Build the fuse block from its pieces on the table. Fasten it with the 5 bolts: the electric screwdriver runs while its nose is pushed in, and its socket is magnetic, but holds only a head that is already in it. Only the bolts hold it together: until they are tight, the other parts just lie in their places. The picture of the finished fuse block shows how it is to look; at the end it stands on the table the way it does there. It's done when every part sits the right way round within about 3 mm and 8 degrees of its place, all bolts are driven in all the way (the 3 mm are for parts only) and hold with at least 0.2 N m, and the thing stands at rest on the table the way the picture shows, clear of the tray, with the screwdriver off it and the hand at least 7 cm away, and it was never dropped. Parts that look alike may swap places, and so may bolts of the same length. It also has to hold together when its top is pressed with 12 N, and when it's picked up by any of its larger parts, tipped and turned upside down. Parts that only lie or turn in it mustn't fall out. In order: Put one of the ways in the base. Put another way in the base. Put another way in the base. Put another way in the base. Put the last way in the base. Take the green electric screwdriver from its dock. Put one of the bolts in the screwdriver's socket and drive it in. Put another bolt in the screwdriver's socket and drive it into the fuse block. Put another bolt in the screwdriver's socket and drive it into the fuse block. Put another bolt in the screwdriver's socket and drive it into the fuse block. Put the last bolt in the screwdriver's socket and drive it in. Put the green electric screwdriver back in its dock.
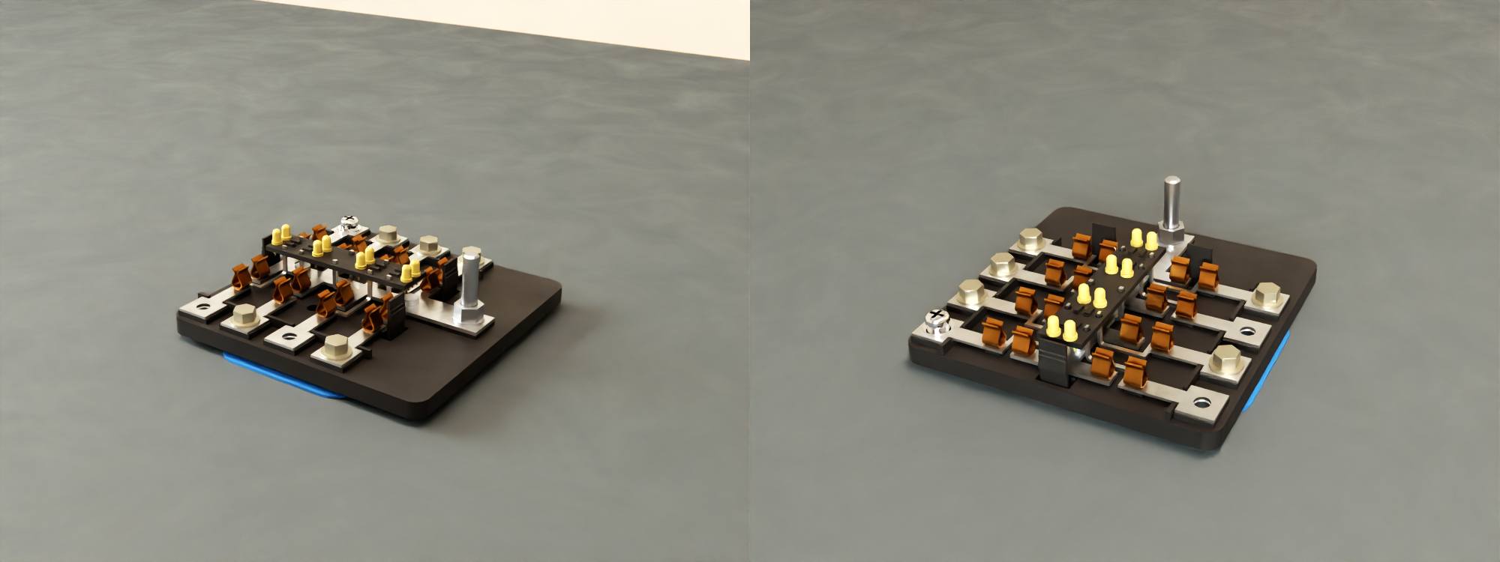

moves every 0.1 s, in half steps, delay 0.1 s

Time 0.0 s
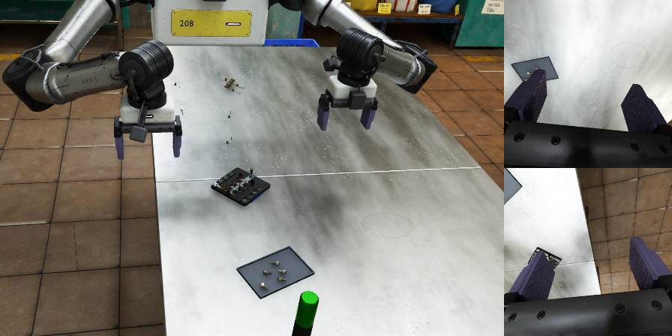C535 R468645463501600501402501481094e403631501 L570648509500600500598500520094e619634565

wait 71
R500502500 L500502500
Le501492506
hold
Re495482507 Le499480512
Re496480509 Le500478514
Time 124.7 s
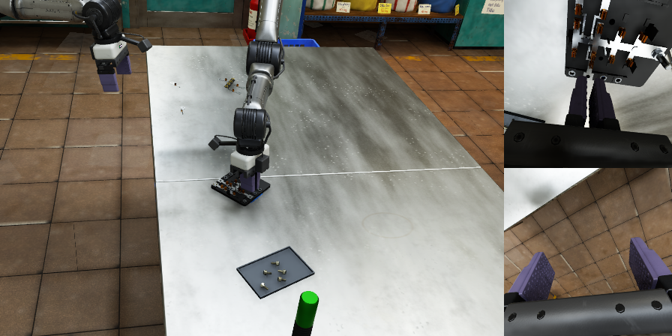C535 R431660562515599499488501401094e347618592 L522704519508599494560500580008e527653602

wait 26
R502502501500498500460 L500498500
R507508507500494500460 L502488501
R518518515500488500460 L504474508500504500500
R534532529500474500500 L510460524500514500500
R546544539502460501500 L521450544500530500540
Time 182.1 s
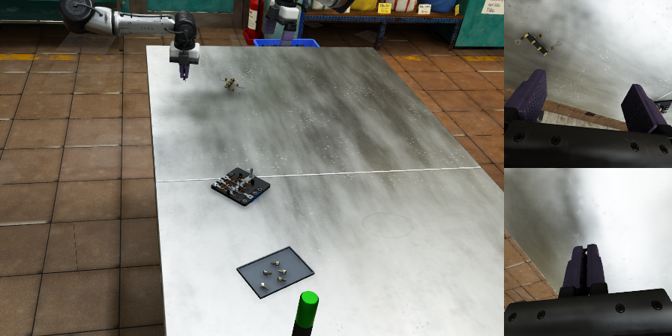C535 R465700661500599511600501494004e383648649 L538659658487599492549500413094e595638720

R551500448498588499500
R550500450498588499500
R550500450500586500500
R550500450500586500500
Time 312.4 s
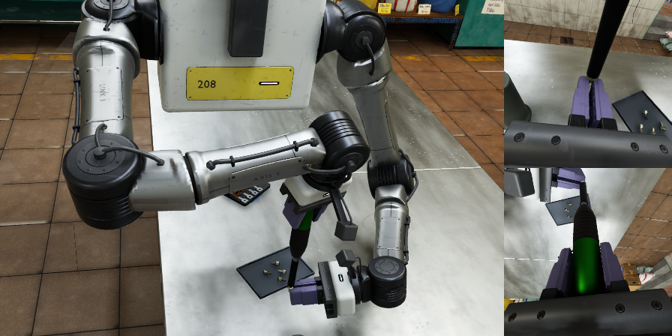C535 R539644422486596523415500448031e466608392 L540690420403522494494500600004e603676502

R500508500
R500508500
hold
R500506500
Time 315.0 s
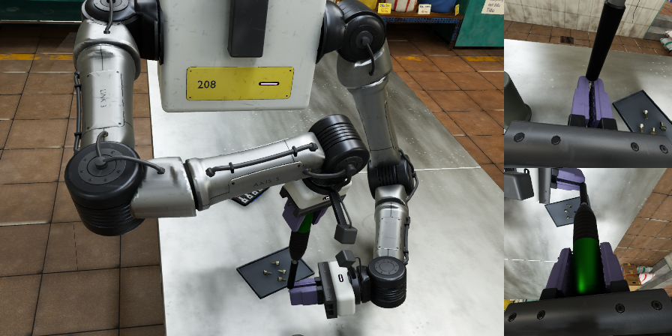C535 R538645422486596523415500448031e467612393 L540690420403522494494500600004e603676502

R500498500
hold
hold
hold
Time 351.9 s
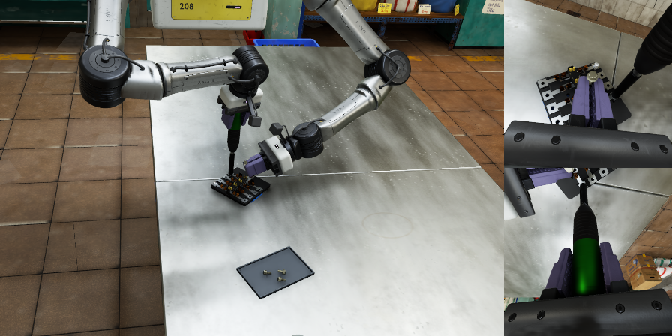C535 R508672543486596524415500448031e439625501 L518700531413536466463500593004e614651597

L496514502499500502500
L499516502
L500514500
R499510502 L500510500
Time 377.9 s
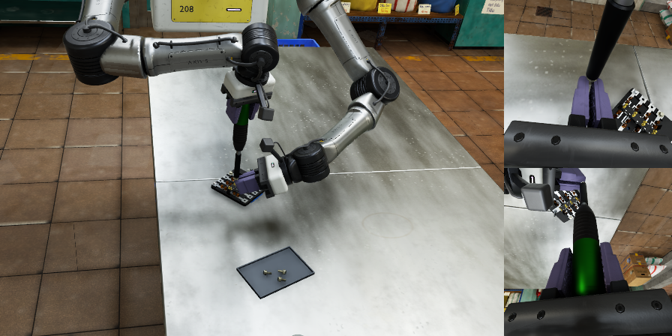C535 R511643502486596524414501448031e436610496 L513690501409541494493500600004e601653568

R500506500
R500508500
R500506500
hold
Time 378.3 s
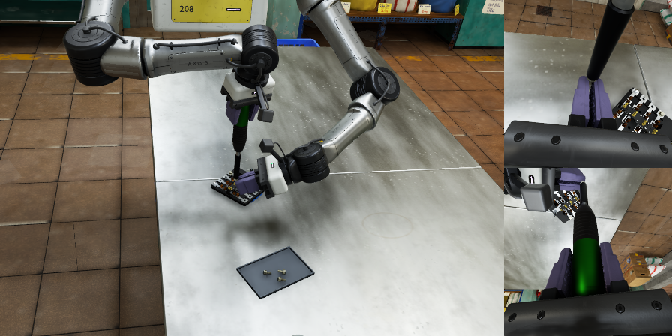C535 R511644502486596524414501448031e436610496 L513690501409542494493500600004e601653568

hold
hold
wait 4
Re504532508
hold
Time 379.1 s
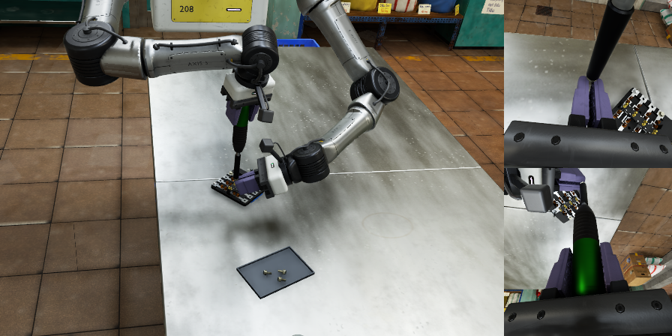C535 R510644502486596524414500448031e436610496 L513690501409542494493500600004e601653568

hold
hold
hold
hold
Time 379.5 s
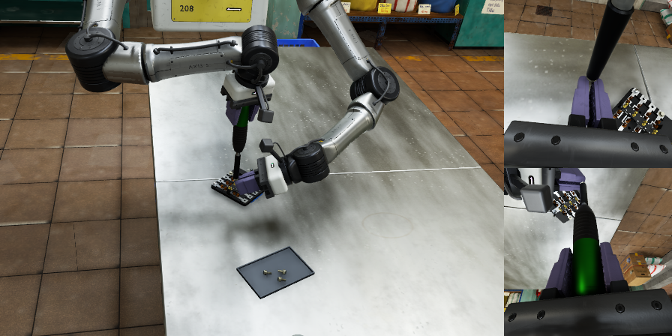C535 R510644502486596524414500448031e437614497 L513690501409542494493500600004e600653568

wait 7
R500506500
hold
hold
hold
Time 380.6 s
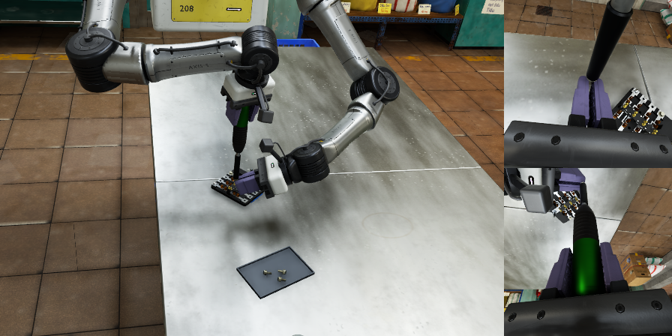C535 R510645502486596524414500449031e437614497 L513690501409542494493500600004e600653568

hold
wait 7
Re503520507
hold
R502504501
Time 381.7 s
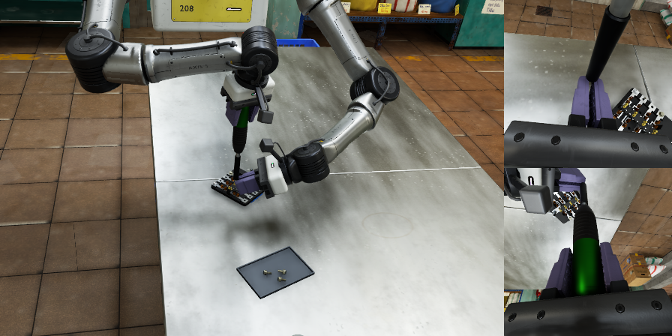C535 R510645502486596524414501448031e437615497 L513690501409542494493500600004e600653568

hold
hold
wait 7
L500498500500500500514
R500500500 L500498500500500500511
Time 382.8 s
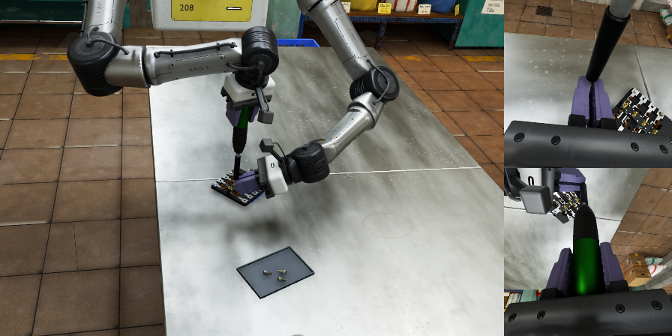C535 R511645502486596524414500448031e438617498 L513690501409542494493500600004e600653568

R500498500
R500496500
hold
hold
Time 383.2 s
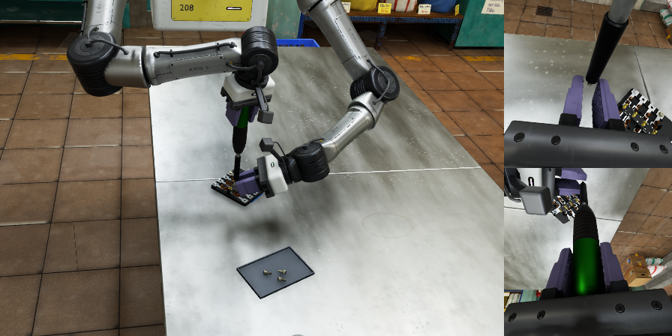C535 R510645502486596524414501448031e437617498 L513690501409542494493500600015e600653568

hold
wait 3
R500494500
R500488500
R501482498
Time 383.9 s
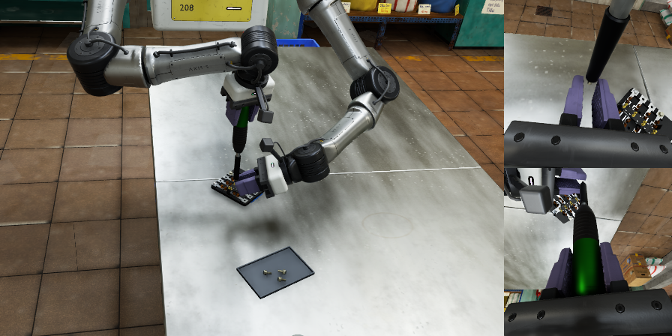C535 R510644502486596524414501448031e437617498 L513690501409542494493500600015e600653568

R501480498
R501482498
R500488500
hold
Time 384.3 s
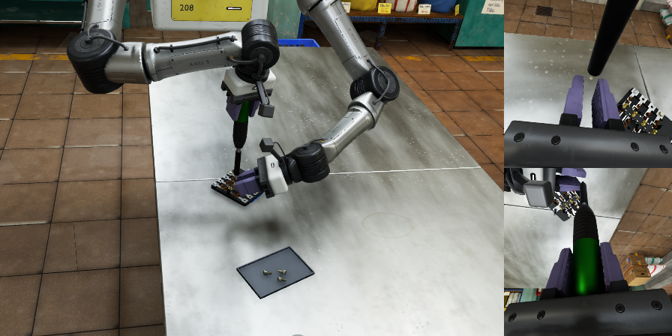C535 R511641502486596524414501448031e438615497 L513690501409542494493500600015e600653569

hold
hold
Re505522506 Le489520512
hold
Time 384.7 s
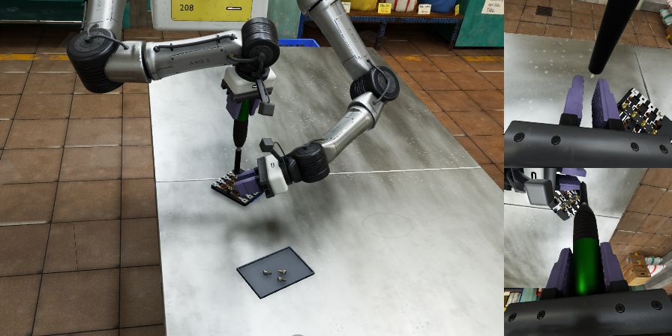C535 R510641502486596524414501448031e438615497 L513690501409542494493500600015e600653569

hold
hold
hold
L501500498
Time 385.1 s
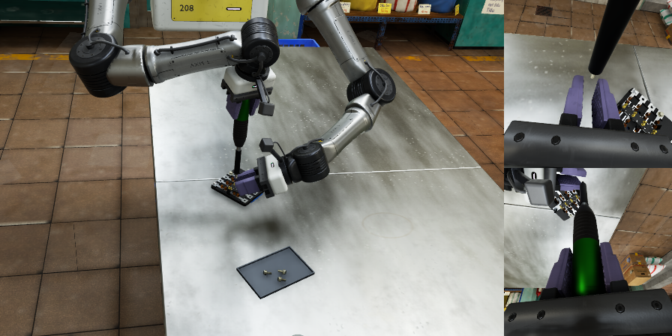C535 R511641502486596524414501448031e439617498 L513690501409542494493500600015e599655570

hold
hold
hold
hold
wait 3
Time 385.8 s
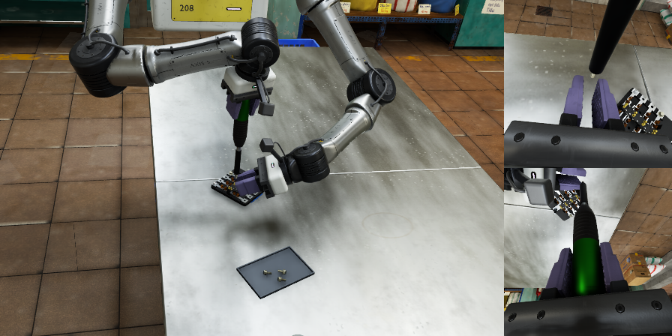C535 R510641502486596524414501448031e439617498 L513690501409542494493500600015e599655570

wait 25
L502500501
L506502509499498502500
R500500503 L512504518499496502500
R499502512e494496498 L521510532500490503500
R497508525e489488495 L531512543500486503500
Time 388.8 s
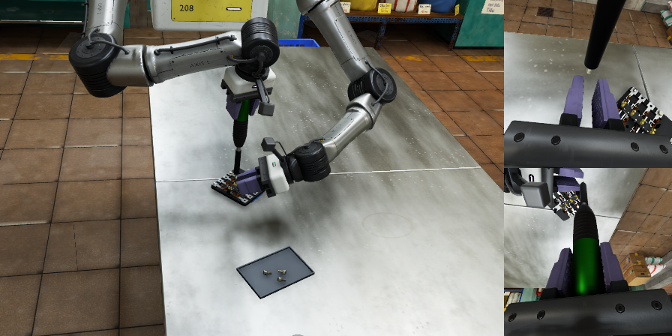C535 R510641502486596524414501448031e439617498 L514690502409541492492501600015e600655572

R493514541e483478493 L537516555500480503500
R490520559e480470491 L541516560499476504500
R489526575e481460489 L544518563498474506500
R486532583500500500500e487464491 L542518562499476504500
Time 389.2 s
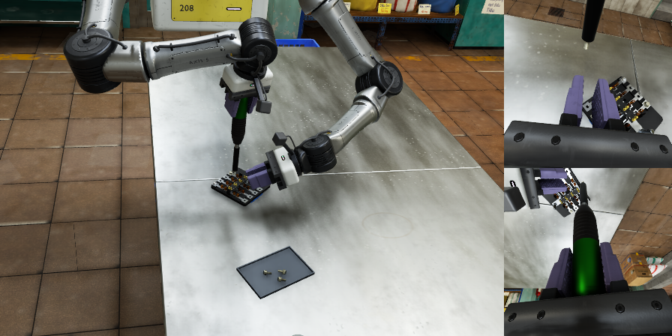C535 R509644510486596524414501448031e436614497 L521693513410539480479500598015e608655586

R485532587 L538514554499480504500
R486536586 L532512542500486503500
R489542582 L524508529499490502500
R489548571 L512504518
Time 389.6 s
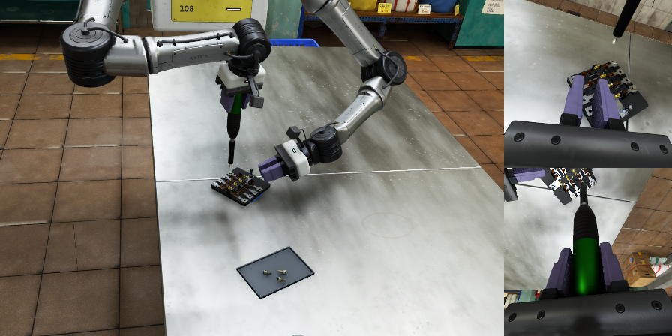C535 R506652530487596523414501448031e435614497 L529696525413537467464500593015e614653604

R490554549 L505502506
R493550527
R496538509
R499524502
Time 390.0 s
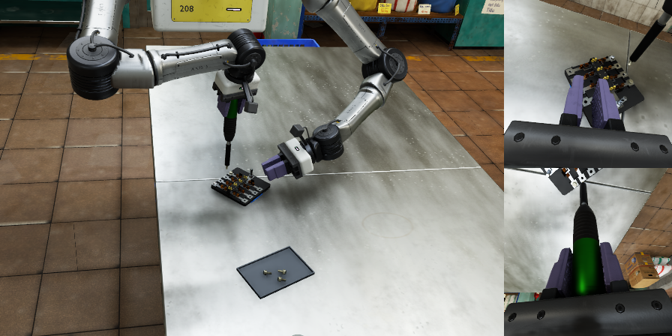C535 R504662539486596524414501448031e435620498 L530697526413536465463500593015e615653605

hold
hold
hold
L500500500
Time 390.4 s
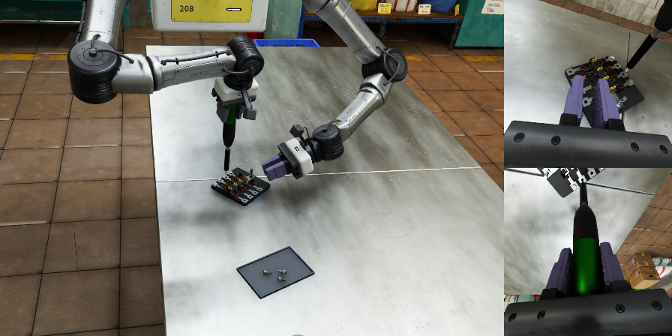C535 R504665539486596524414501448031e435622499 L530697526413536465463500593015e615653605

hold
hold
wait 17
R500500500
R502504501
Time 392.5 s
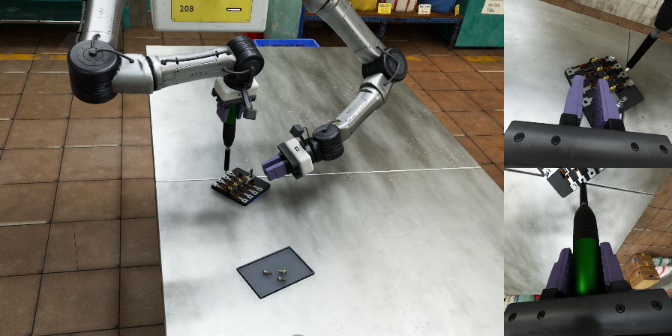C535 R504665539486596524414501448031e435622499 L530697526413536465463500593015e615653605

R502508501
R502510501
R500510500
R500506500
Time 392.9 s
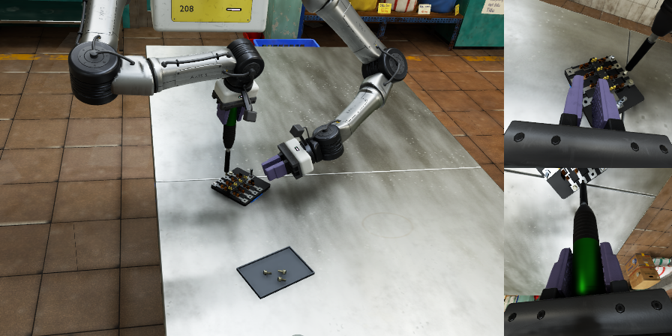C535 R504667539486596524414501448031e435623499 L530697526413536465463500593015e615653605

hold
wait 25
R500500500
R500502500
R500504500
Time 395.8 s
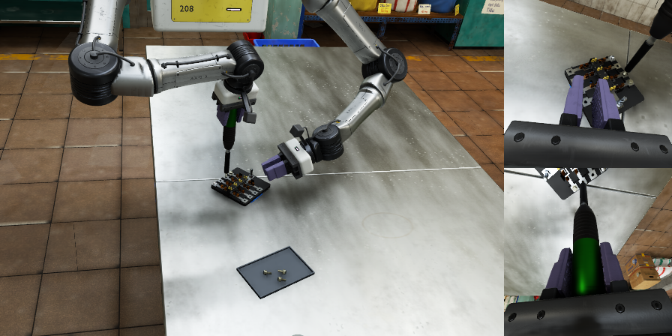C535 R504668539486596524414501448031e435624499 L530697526413536465463500593015e615653605

R501504498
hold
hold
R500498500
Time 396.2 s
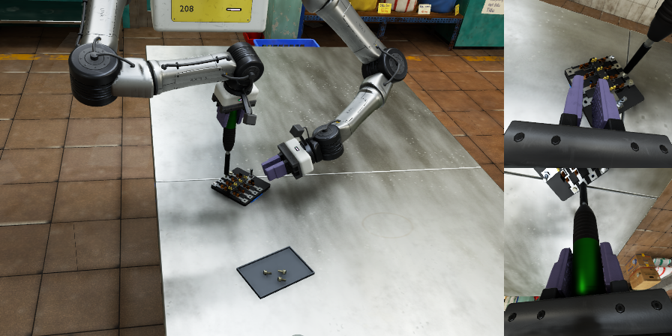C535 R505669539486596524414501448031e435624500 L530697526413536465463500593015e615653605

hold
Re498512506
hold
hold
hold
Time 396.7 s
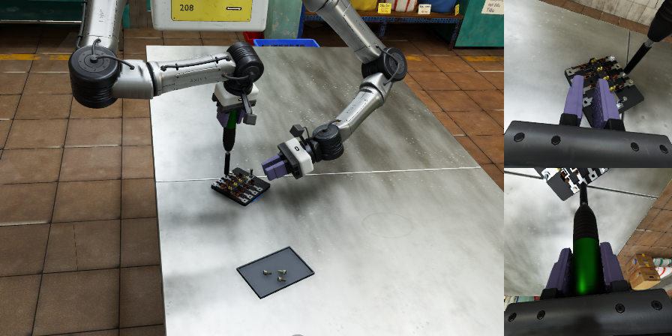C535 R505669539486596524414501448031e434625500 L530697526413536465463500593015e614653605

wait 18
R498498499
hold
hold
hold
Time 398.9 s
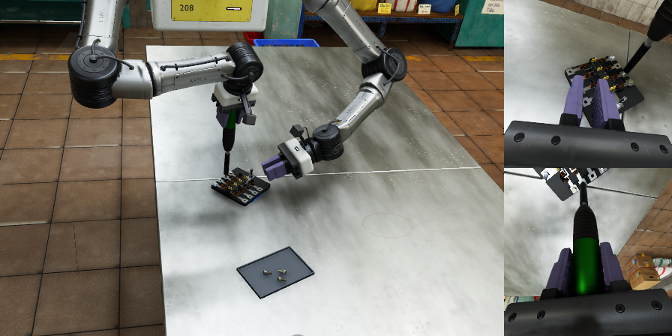C535 R504669539486596524414501448031e434626500 L530697526413536465463500593015e614653605

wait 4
Re499512504
hold
hold
hold
